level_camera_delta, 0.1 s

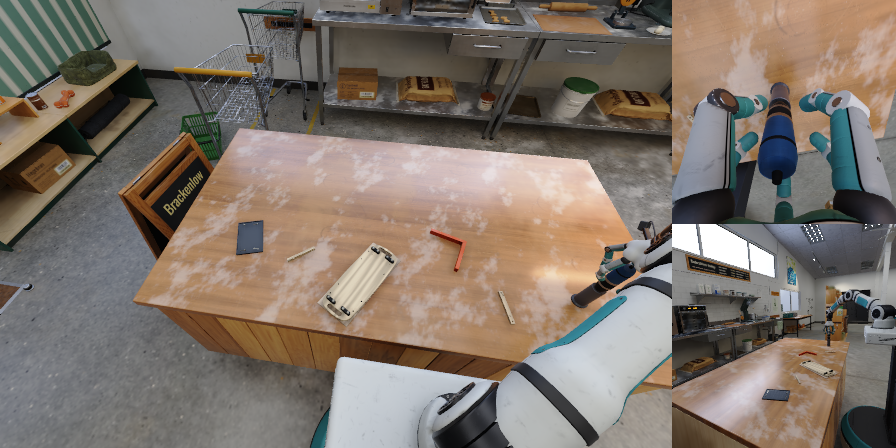R 789 737 392, 3 100 0, 25 -1 -97, 71, tips 0 -44 147, 41 -13 146, 25 35 147, -25 35 147, -41 -14 147. Base. Camera 900, 0 78 62, 100 0 0

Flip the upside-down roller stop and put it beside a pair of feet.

R499462499500500500499t500500500i500500500m500500500r500500500l500500499 B500500500
